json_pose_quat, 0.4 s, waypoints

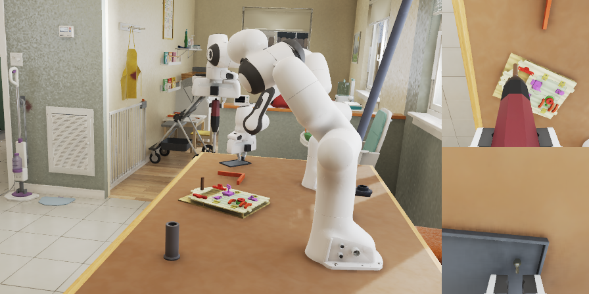R 450 -681 24, 0 0 -100, -60 -80 0, 12. L 517 -174 368, 0 -2 -100, -100 0 0, 34. Camera 208 1623 590, 15 -96 -22, -99 -16 4
{"right": {"position": [0.450, -0.681, 0.024], "rotation": [0.001, -0.949, 0.314, 0.001], "gripper": 0.012}, "left": {"position": [0.517, -0.174, 0.368], "rotation": [0.007, 0.708, -0.707, 0.007], "gripper": 0.034}}

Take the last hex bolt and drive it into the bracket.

{"right": {"position": [0.451, -0.680, 0.017], "rotation": [0.001, -0.951, 0.309, 0.001]}, "left": {"position": [0.517, -0.174, 0.369], "gripper": 0.000}}
